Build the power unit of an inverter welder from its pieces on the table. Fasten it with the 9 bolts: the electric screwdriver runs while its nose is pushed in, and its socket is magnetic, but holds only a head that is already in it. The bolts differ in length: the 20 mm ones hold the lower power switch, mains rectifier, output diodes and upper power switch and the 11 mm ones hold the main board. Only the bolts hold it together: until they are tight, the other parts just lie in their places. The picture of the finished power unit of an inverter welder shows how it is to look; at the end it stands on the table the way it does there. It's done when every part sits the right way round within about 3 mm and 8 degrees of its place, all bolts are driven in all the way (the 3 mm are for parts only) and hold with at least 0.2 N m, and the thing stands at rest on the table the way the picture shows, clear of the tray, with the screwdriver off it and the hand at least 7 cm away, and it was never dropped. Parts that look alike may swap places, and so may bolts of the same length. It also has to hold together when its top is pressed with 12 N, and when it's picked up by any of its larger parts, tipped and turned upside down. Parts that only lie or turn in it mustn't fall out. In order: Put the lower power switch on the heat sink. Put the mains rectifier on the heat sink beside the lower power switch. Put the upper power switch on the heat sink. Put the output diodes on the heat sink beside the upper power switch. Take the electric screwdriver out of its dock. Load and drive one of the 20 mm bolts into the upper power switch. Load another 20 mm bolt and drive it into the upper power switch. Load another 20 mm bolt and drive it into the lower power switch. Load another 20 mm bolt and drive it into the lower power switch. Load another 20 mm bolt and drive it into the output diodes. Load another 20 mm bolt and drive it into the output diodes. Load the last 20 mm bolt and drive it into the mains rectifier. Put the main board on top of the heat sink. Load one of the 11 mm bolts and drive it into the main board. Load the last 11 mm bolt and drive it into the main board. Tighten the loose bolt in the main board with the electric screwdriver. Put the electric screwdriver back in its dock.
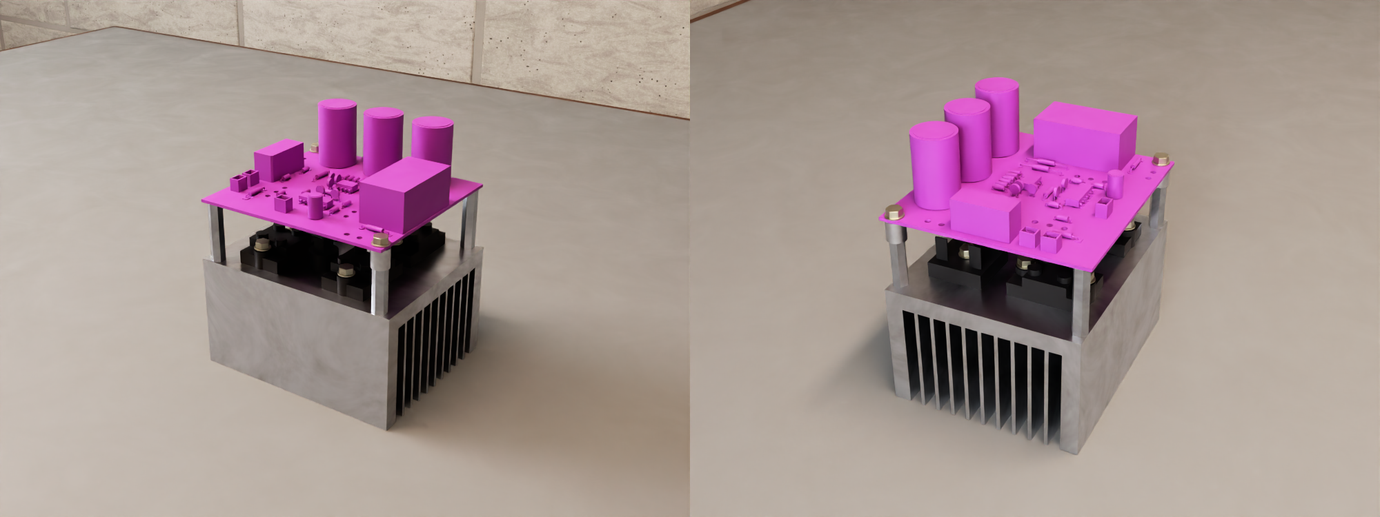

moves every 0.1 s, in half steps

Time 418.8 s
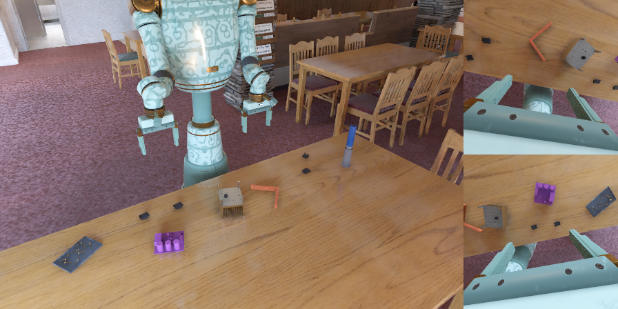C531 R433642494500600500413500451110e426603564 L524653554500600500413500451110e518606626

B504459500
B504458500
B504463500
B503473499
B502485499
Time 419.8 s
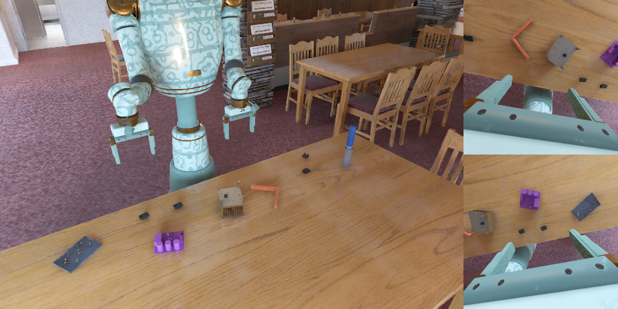C531 R415642481500600500413500451110e410603552 L506653542501600500413500451110e502606613

hold
L501498503
hold
hold
hold
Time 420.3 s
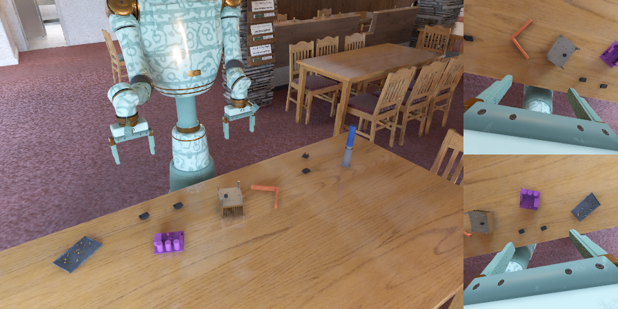C531 R415642481500600500413500451110e410603552 L506653542501600500413500451110e502606613

hold
hold
hold
hold
hold
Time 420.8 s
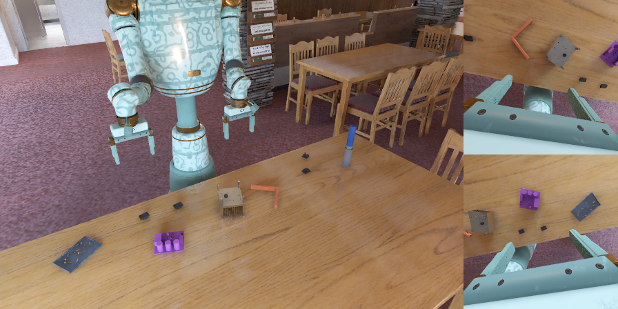C531 R415642481500600500413500451110e410603552 L506653542501600500413500451110e502606613

hold
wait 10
E501496
E504479
E509456
E512439
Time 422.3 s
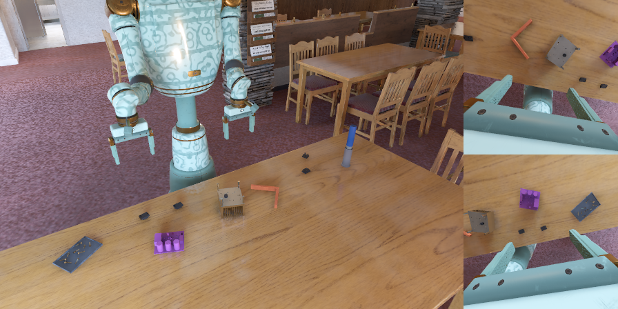C531 R415642481500600500413500451110e410603552 L506653542501600500413500451110e502606613

E511444
hold
hold
hold
hold
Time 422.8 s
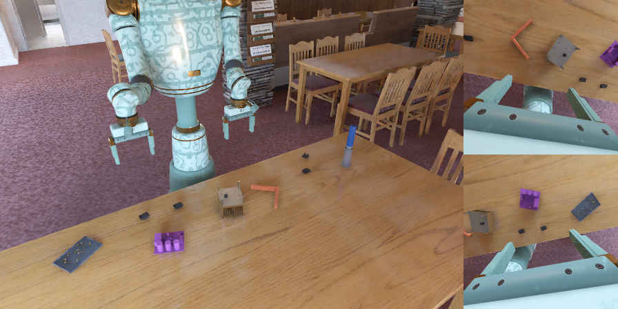C531 R415642481500600500413500451110e410603552 L506653542501600500413500451110e502606613

hold
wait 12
L503500502
L516502505500502500500
L534506508e533500507
L558508512501504498500e558498512
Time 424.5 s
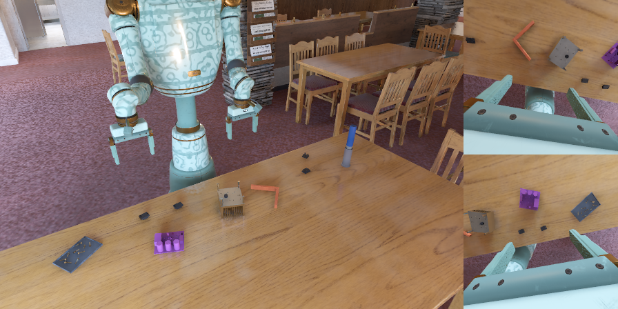C531 R415643481500600500413500451110e410603552 L511654543501600500412501452110e504606614

L581508519501506498500e575494518
L602506527501506498500e590486524
L619502534501504498500e605478530
L635492543501504498500e614468538
L645482553503502499500e617456544
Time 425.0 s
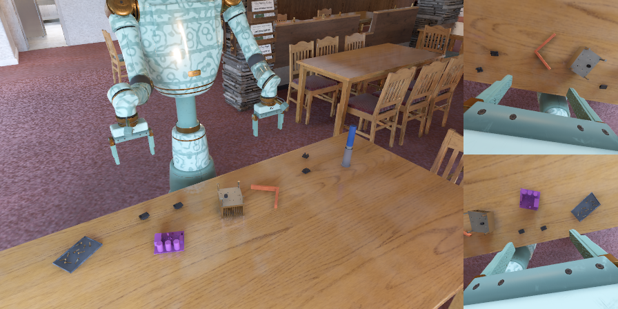C531 R415643481500600500413500451110e410603552 L541654551503600501410503456110e529602621

L650472561502498501500e614444550
L650462568502496501500e610434554
L645450572502492501500e601428558
L633444574501490503500e586424559
L618440572499490502500e572426560
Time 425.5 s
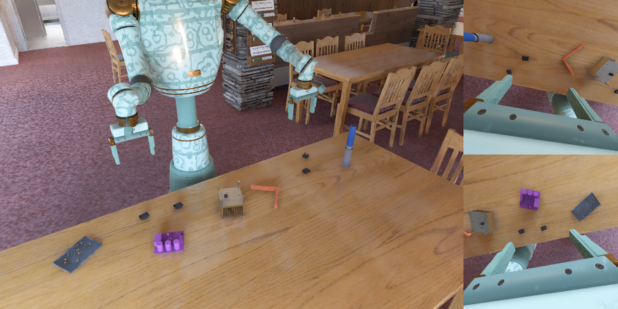C531 R415642481500600500413500451110e410603552 L578643569501600502413502451110e556585636

L602440568497490501500e557430558
L582444561497490501500
L562454549497490501500e528450539
L542468536497492501500
L523480520
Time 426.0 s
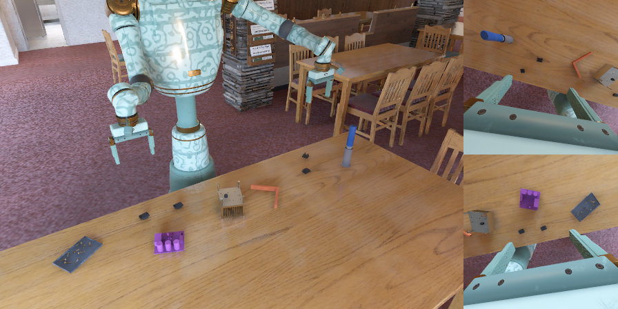C531 R415642481500600500413500451110e410603552 L595631582501600500417500444110e566570648

L508492507
hold
hold
hold
L499500502
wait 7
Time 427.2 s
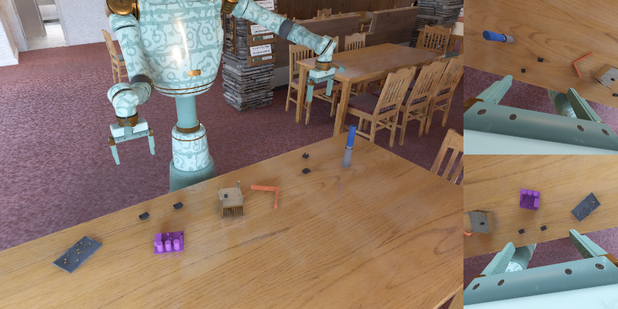C531 R415642481500600500413500451110e410603552 L596630582501600500417500444110e566570648

R500498500499500502500
R503494499499500506500
R505492496497500510500e499502497
R507488495495500513500
R507486495494500515500e498500499
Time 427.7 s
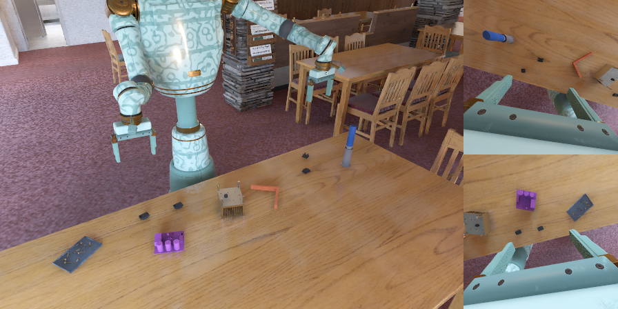C531 R417641480492600497413492451110e410603552 L596631582501600500417500444110e566570648

R511482493490500517500
R511480493488502521500e500500500
R517476494485502522500e498500499
R520474493483500525500e498500499
R524470491478500526500e503498499
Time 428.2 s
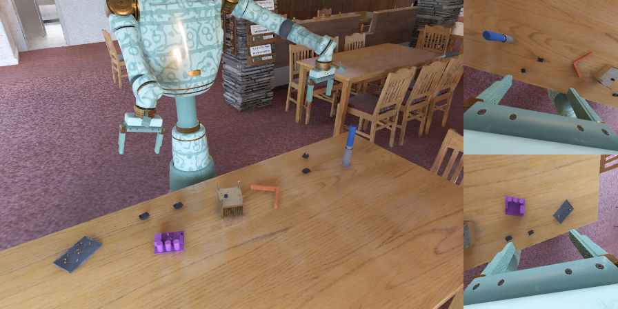C531 R421635478472595485417468454110e410603552 L596630582501600500417500444110e566570648

R527466493475500527500e503500499
R534460494471500527500e502500501
R539458497465498528500e500500500
R540452498460496530500e499500502
R539446497454492531500e496502502
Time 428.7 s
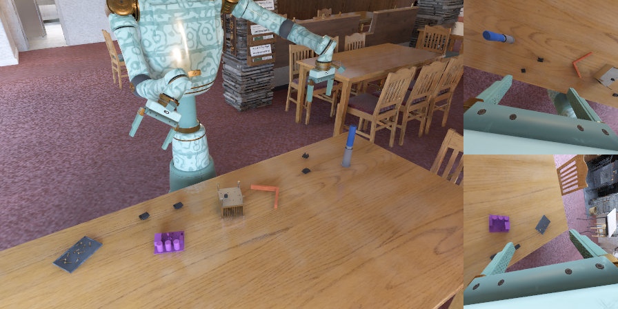C531 R430624477450575457430436468110e411603552 L596630582501600500417500444110e566570648

R536432489446482538500
R523408472437466558500
R508388458436454579500
R498382451447452592500e443508490
R502388453459456599500e444506493
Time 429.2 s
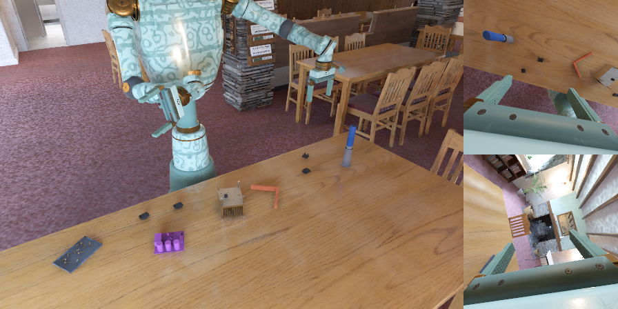C531 R435598468447508415491400497110e403604551 L596631582501600500417500444110e566570648

R514398460468462604500e443504495
R528410468470466608500e440500491
R543426477474470610500e439498490
R557446484475474612500e437494489
R565468491475476615500e438490487
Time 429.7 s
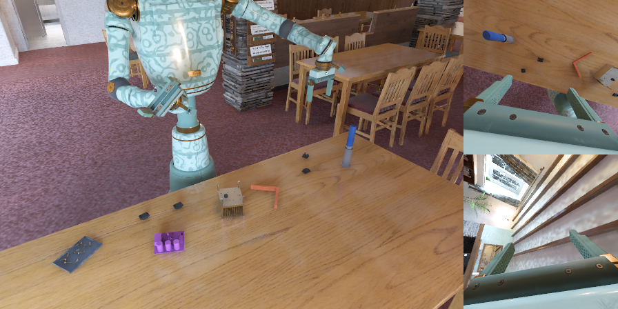C531 R446579462494455411574438527110e389604549 L596631582501600500417500444110e566570648

R570492499475478615500e437488489
R569516508474478617500e437484489
R565540512473478616500e437482489
R556564516473478616500
R544582516474478614500e442476485
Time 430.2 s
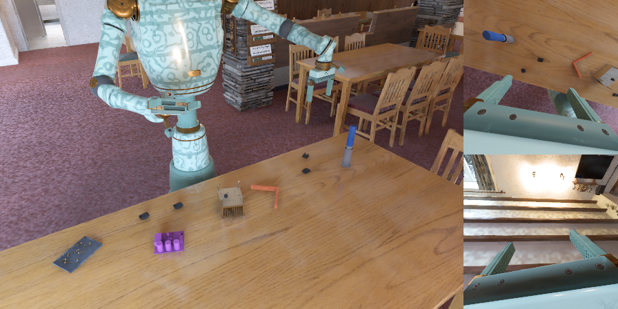C531 R463588465557463427581535546110e373600546 L596631582501600500417500444110e566570648

R529590517474476610500
R515592518474474605500
R501586519474470598500
R491576520475468592500
R482562520477464584500e468462475
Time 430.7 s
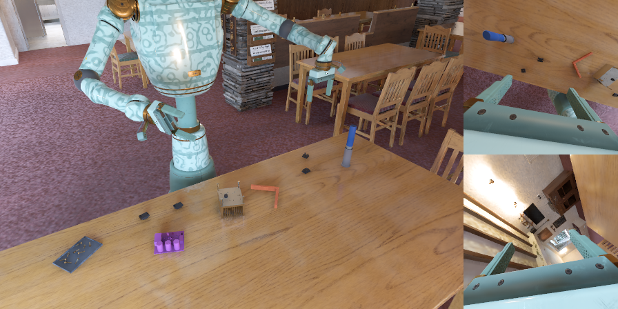C531 R465610470584515449510590542110e362593542 L595630582501600500417500444110e566570648

R477546524479460576500e471458470
R473530531479456569500e475454467
R468520535480454562500e477456471
R463510536482452556500e482456471
R459504539484450553500e483458474
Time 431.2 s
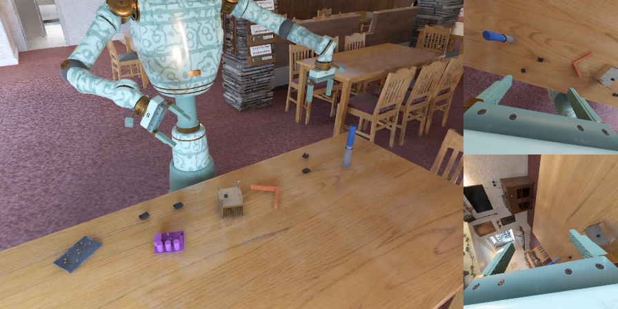C531 R457618478579556475446583516110e356582535 L595630582501600500417500444110e566570648

R452498539484448548500
R448494539484446544500e484462479
R442492536486448540500
R442488533488450537500e489468487
R439484530490450533500
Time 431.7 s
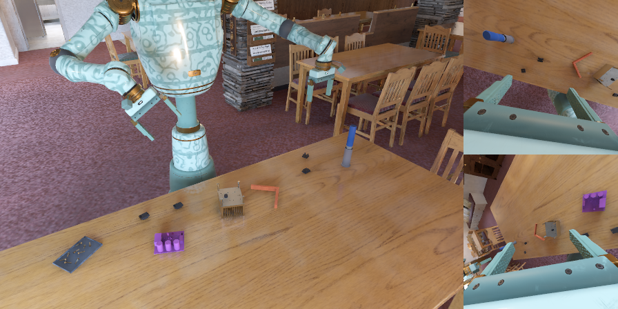C531 R443616488558581497421556475110e351573530 L596630582501600500417500444110e566570648

R441484526491452532500
R443484523491456527500e490476490
R445482519492458526500
R448482518494460522500
R453480514496466519500
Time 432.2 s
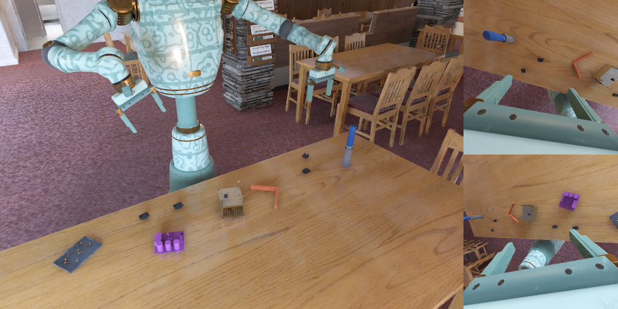C531 R428613493536593509426534442110e348566528 L596630582501600500417500444110e566570648

R459484511495470516500
R466484508496474514500e497490498
R471486506498478511500
R476488505499482509500
R482492503499486506500
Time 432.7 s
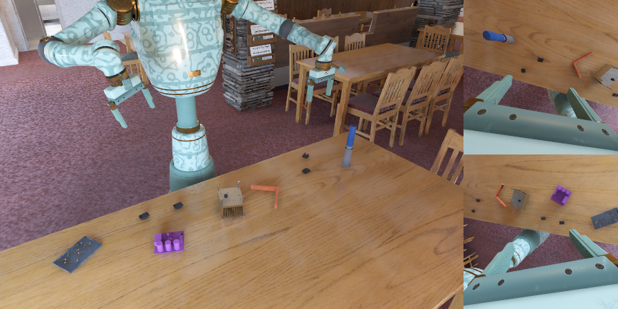C531 R420610495524596512437525427110e346562528 L596630582501600500417500444110e566570648

R489494503500492504500
R494496503
hold
R500500500500500500500
hold
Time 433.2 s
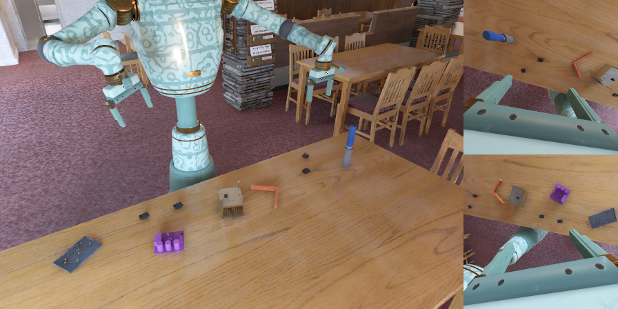C531 R419609495522597513438524425110e346561528 L595630582501600500417500444110e566570648

hold
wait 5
R499502502 L500502500
R499510502 L500510500
R500518500 L499518502e504510500
R500526500 L499526502
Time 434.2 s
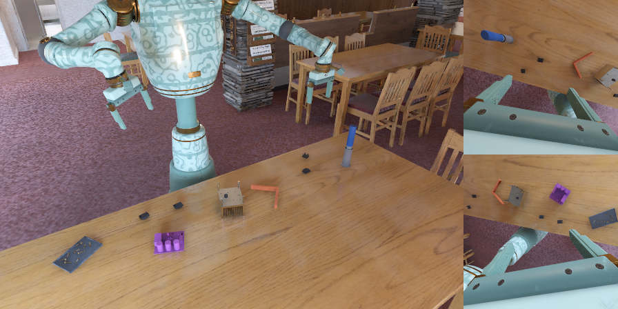C531 R419612495523597513438524425110e346563528 L595633582501600500417501444110e566571648

R499532502e498526496 L500532500e504530500
R500536500e496530495 L501536498e504538500
R499546502e496542495 L499546502e506548501
R500548500e496546495 L500548500e506550501
R499556502e496552495 L500556500e506558501
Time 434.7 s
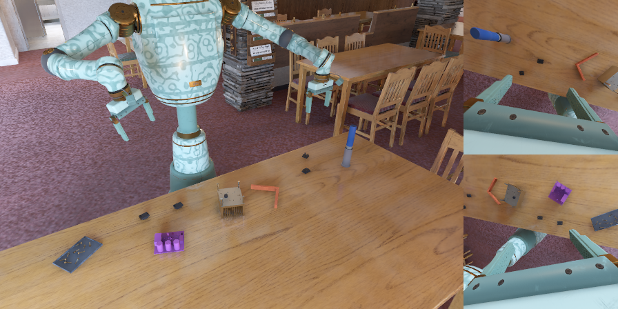C531 R419624495523597513438524425110e346572527 L595645582501600500417500444110e567581648

R499564502e496560495 L500562500e506564501
R500568500e497566494 L500568500e510568503
R500570500e494570490 L499572502e511574504
R500574500e493574489 L499574502e518580505
R500578500e490578485 L500576500e521584507
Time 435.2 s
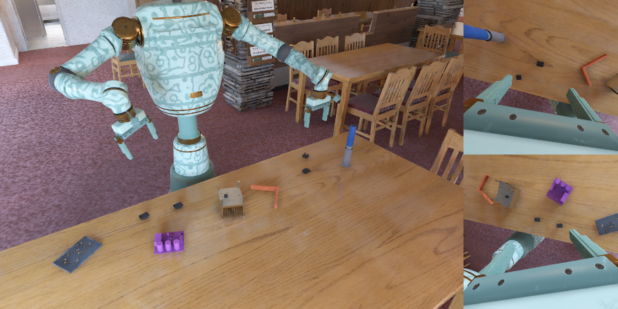C531 R419642495522597513438524425110e347588528 L595664582501600499417500444110e565597648

R500580500e488582481 L500580500502500501500e527590509
R499580502e483584477 L500582500e535594511
R499580502e481588473 L500582500e541600517
R500580500e478590466 L500580500e546604520
R499580502e475592463 L501578498e554606522
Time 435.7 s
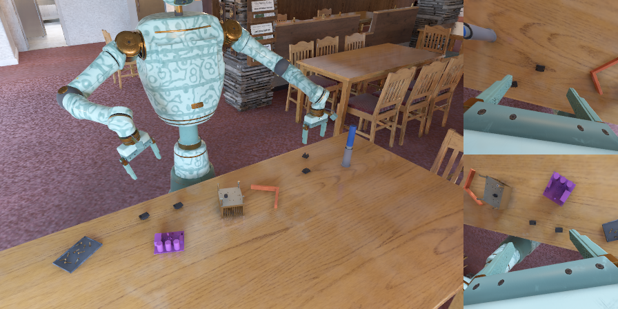C531 R419664495522597513438524425110e348606530 L595685583501600499417500444110e563614646

R500578500e471592458 L501578498e562610524
R500576500e468594452 L501576498e569612528
R500572500e465594448 L501572498e574612531
R499568502e462594446 L501570498e580614534
R499564502e459592442 L501566498e583614536
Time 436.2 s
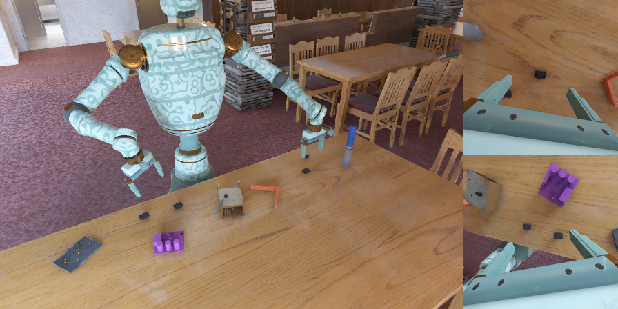C531 R419683495522597513438524425110e349622530 L595704583501600499417500444110e562630645

R499558502e457588438 L501558498e589612537
R497552501e455584437 L501552498e591608538
R498546499e455580437 L502546497e593602539
R500538500e455574437 L502540497e593596539
R499532502e457566438 L502532497e591588538
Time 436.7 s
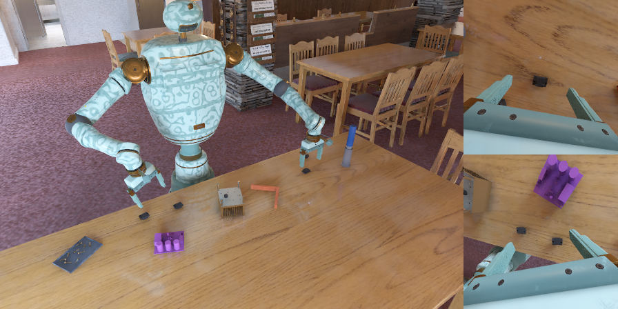C531 R419695495522597513438524425110e348633529 L595717583501600499417500444110e563641645

R499524502e458558441 L499526497e588580539
R499518502e461550443 L501518498e583568536
Re463540449 L501510498502500501500e578558533
Re467530453 Le571546529
Re471522458 Le562536524
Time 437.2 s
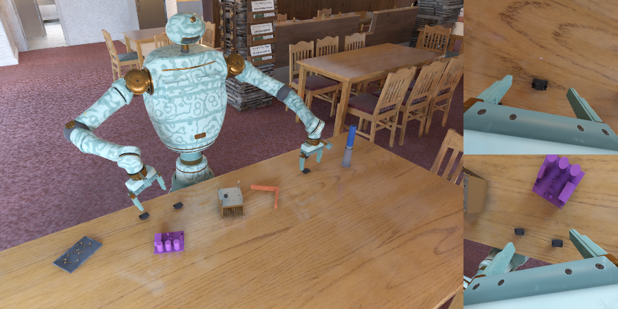C531 R420698495522597513438524425110e346639527 L596720582501600499417500444110e567648648

Re474518462 Le557532521
Re474522462 Le557534521
Re476520465 Le555532520
Re480514470 Le546522517
Re485510478 Le537516512
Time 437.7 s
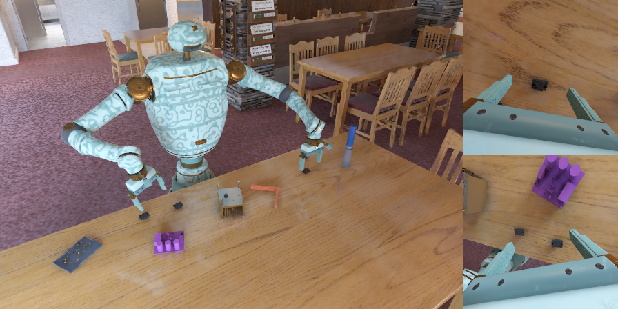C531 R420698495522597513438524425110e344640524 L596720582501600500417501444110e571650649

Re488508481 Le531514511
Re489510482 Le526516508
hold
hold
hold
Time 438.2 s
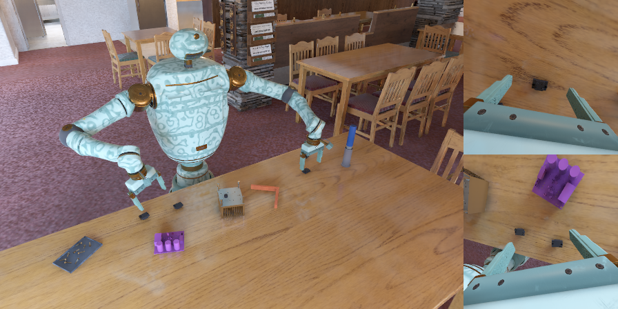C531 R419698495522597513438524425110e343641522 L596720582501600500417501444110e574652650

hold
hold
hold
hold
hold
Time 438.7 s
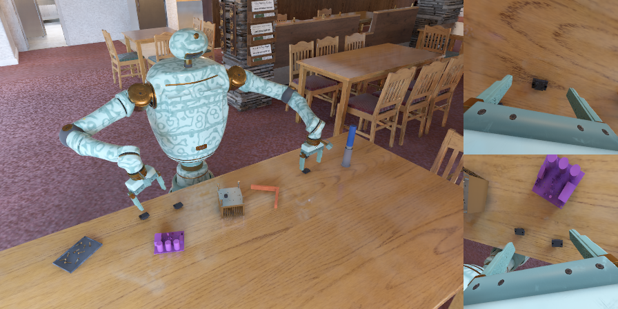C531 R419699495522597513438524425110e343641522 L596720582501600500417500444110e574652650

hold
hold
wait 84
L499500502500500500460
L495504504500498500460
L492510509500498500461
